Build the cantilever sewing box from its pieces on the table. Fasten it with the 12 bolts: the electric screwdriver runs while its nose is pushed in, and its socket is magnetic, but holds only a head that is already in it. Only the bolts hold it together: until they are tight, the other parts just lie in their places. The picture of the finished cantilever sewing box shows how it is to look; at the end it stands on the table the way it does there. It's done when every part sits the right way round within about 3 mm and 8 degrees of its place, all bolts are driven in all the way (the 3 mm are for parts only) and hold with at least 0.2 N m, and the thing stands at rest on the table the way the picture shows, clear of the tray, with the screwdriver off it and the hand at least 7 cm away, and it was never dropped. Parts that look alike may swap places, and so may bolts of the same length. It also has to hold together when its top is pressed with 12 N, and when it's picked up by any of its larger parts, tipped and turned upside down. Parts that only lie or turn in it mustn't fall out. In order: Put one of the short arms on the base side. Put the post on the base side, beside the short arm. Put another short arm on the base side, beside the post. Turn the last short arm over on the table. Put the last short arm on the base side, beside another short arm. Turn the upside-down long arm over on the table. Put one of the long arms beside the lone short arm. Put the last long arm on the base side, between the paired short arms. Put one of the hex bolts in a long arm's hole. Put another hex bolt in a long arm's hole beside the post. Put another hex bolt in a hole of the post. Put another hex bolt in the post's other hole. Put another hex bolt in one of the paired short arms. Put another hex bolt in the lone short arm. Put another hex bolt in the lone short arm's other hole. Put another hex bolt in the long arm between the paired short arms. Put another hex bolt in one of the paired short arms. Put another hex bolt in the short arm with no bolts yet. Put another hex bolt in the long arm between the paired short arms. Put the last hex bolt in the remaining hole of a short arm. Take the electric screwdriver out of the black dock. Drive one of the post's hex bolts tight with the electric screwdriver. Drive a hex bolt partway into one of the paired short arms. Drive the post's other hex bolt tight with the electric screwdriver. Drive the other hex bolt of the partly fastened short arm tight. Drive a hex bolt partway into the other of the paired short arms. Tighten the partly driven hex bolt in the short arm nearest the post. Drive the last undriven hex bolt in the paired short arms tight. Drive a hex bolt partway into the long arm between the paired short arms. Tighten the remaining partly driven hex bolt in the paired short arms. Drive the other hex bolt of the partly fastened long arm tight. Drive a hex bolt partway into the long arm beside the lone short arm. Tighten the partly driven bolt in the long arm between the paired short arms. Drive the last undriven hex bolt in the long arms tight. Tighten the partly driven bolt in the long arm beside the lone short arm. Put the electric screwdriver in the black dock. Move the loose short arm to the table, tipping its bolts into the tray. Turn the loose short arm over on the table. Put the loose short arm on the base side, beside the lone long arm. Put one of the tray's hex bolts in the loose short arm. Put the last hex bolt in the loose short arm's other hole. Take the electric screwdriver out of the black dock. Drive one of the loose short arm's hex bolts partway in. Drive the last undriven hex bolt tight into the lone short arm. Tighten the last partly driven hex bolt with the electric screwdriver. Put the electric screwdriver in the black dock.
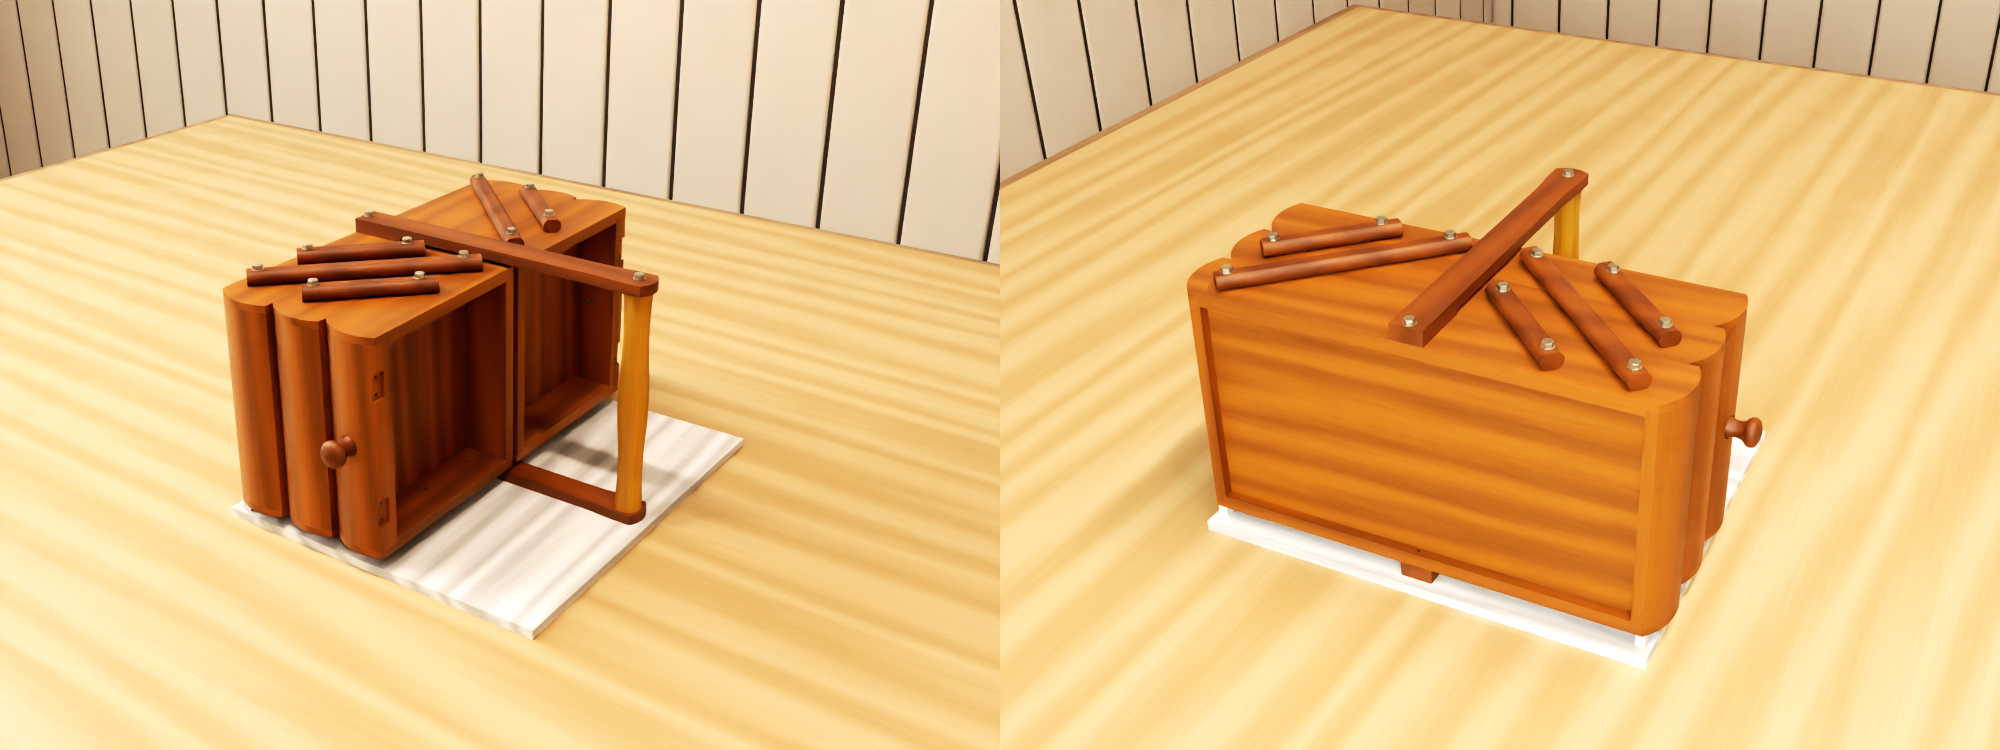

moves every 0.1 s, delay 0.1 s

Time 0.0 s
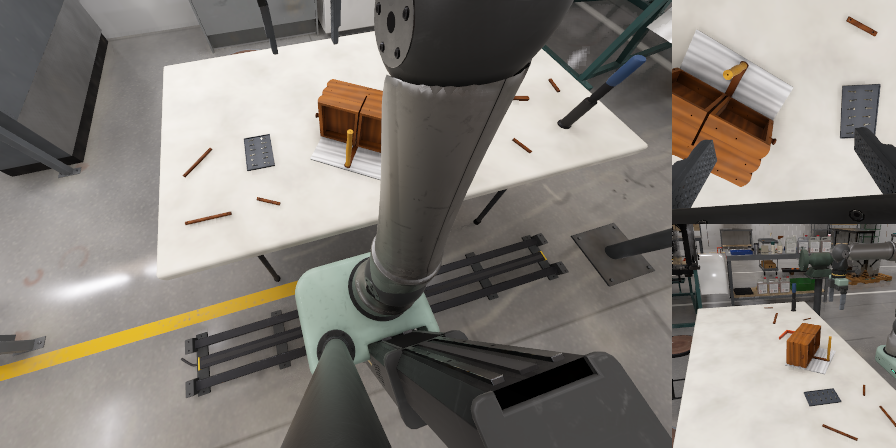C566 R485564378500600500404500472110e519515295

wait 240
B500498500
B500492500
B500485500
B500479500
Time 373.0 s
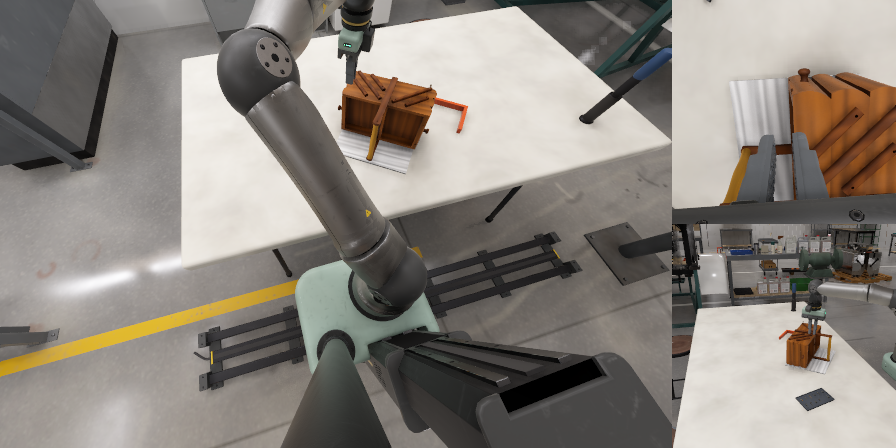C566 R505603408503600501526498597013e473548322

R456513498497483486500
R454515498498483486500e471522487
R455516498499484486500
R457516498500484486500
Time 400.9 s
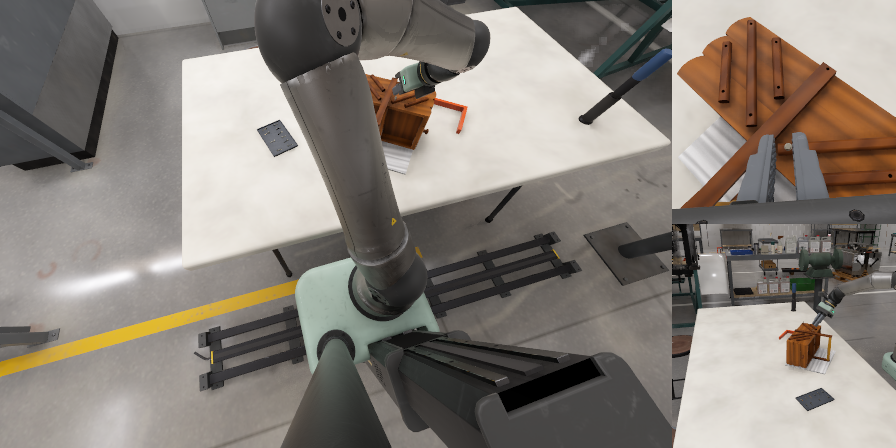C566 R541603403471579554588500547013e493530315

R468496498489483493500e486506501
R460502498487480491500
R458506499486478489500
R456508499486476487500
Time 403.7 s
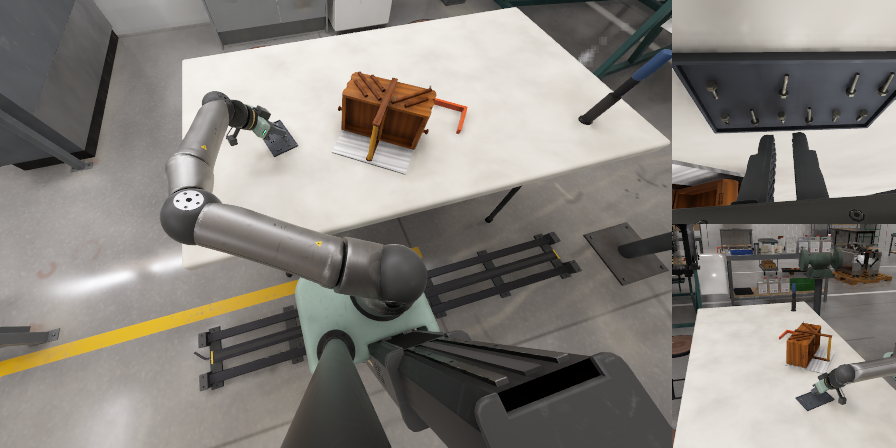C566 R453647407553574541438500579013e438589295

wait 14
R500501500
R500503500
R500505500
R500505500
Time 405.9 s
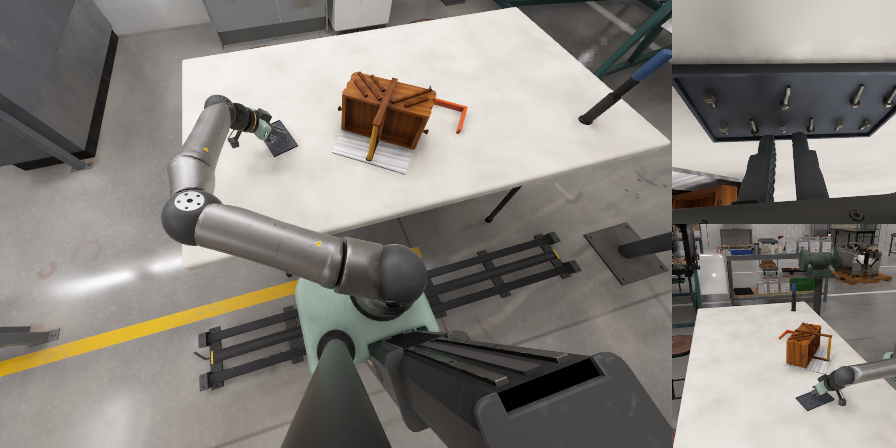C566 R453650407552574542438500578013e438590295

R500503500
R500503500
R500502500
R500502499
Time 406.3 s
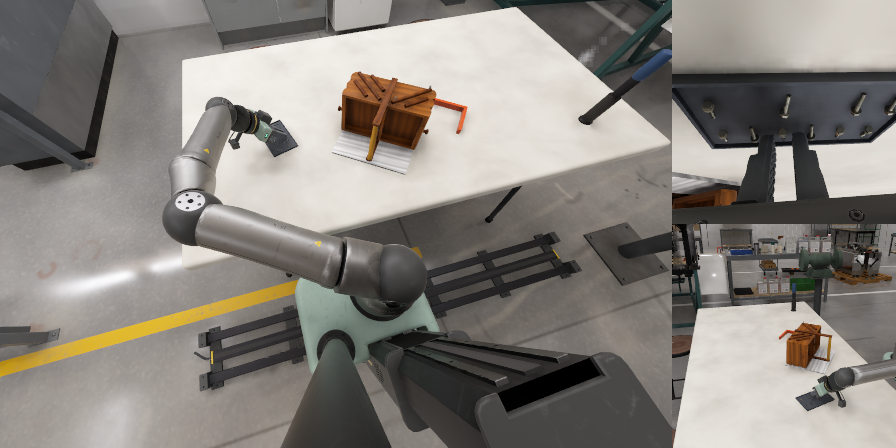C566 R452651407552574542438500578013e438590295

hold
hold
R500501500
hold
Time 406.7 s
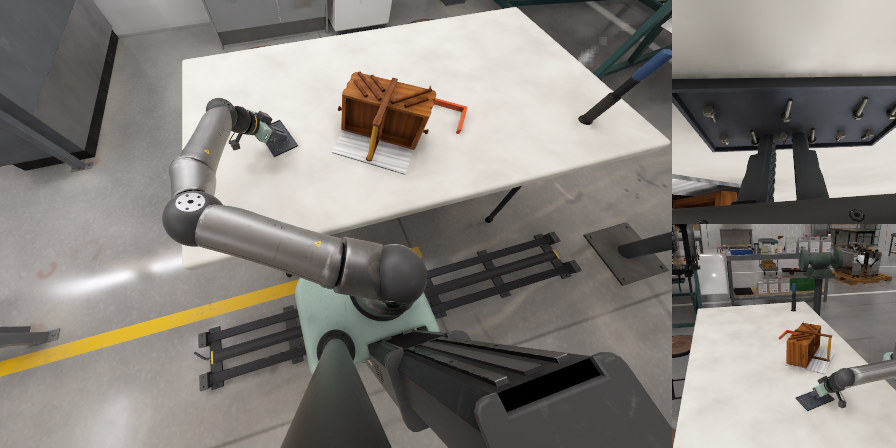C566 R452652407552574542438500578013e438591295

R500501500
hold
R500501500
R500502500
hold
R500500500
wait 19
R500500500500500500487
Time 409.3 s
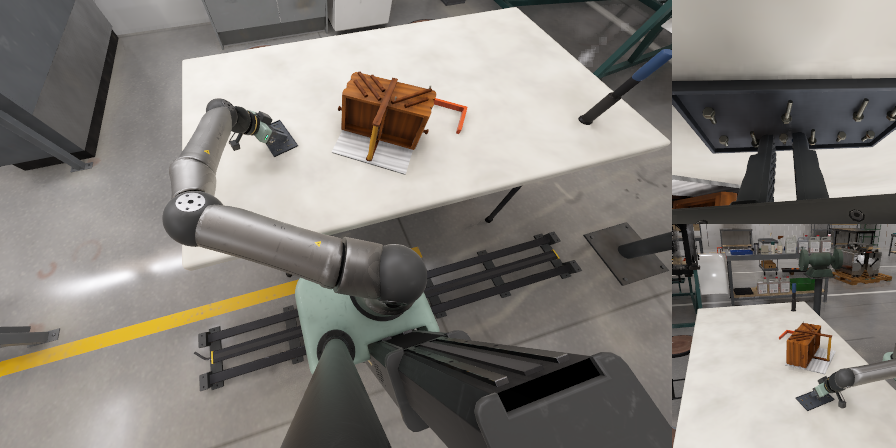C566 R452652407552574542438500578013e438591295

hold
hold
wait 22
R500498500
R500491500
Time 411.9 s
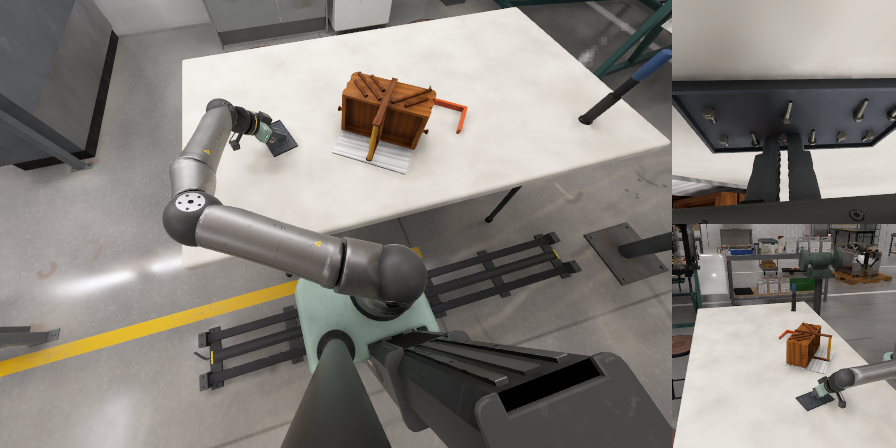C566 R452652407552574542438500578006e438590295

R500483500
R501477500499501501500
R504472500498502502500
R511465501498504503500
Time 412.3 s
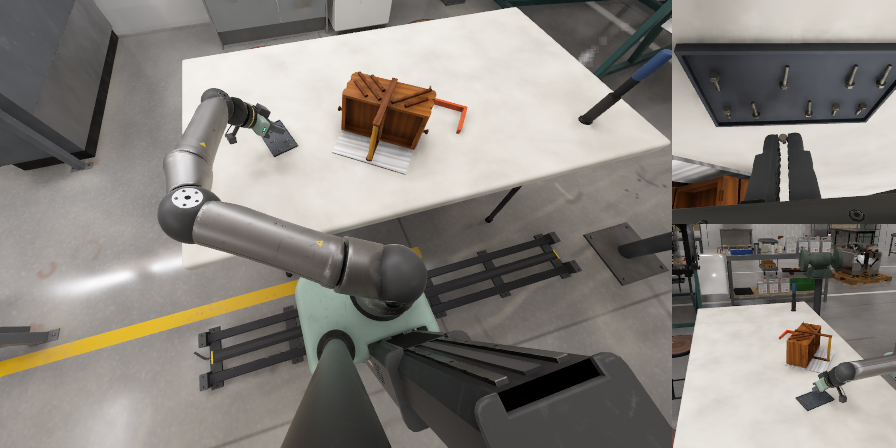C566 R454640407552576540439500579006e439584295

R517462502497506505500
R523462503495508507500
R528463503494510509500e518470520
R532466504493512510500
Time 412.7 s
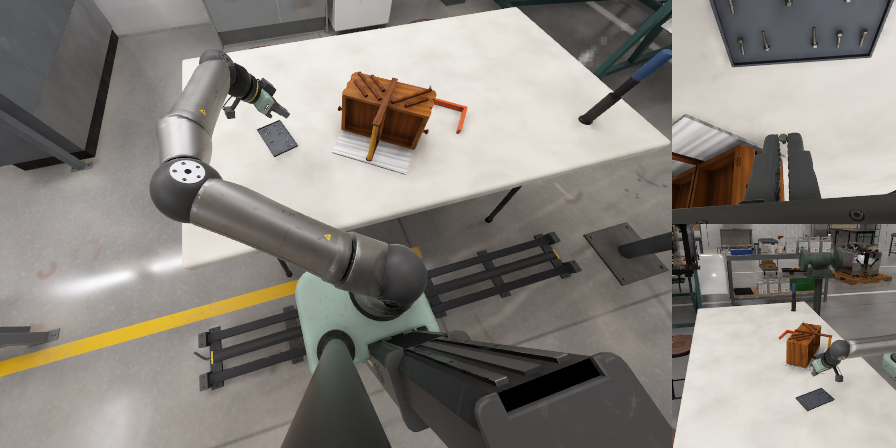C566 R463625408548583529448500586006e446571301

R535470504494513511500
R537473504494514512500
R538475505494514514500
R539476506495515515500
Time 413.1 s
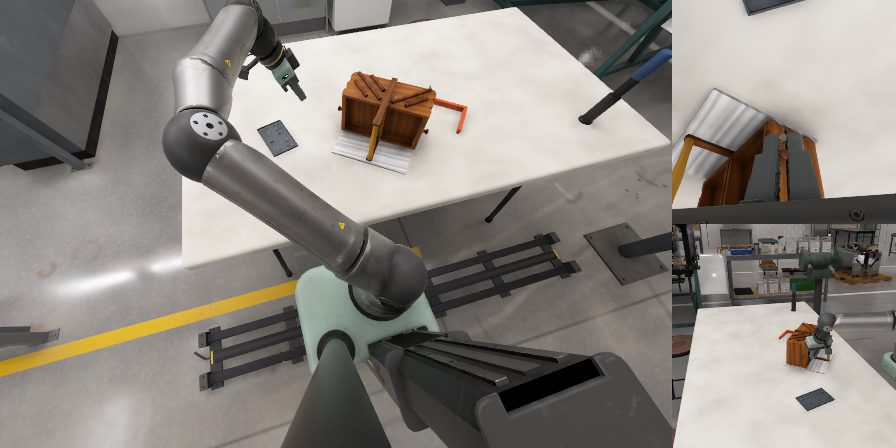C566 R481611410533594510470500595006e457558312

R539477506496515515500
R539479507497515515500e531483525
R540482507497515515500
R540484507498516516500
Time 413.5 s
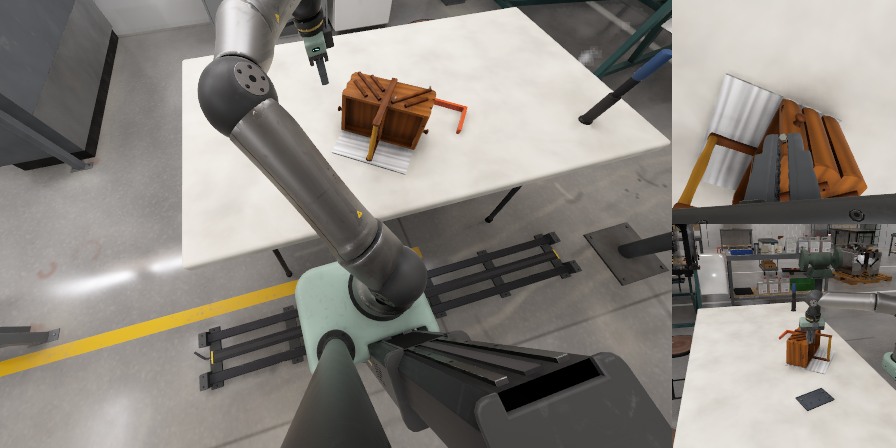C566 R498603414512599500493501600006e472550323

R541485507500516517500
R540486508501516517500
R540488508501516517500e535491518
R542490509502517517500
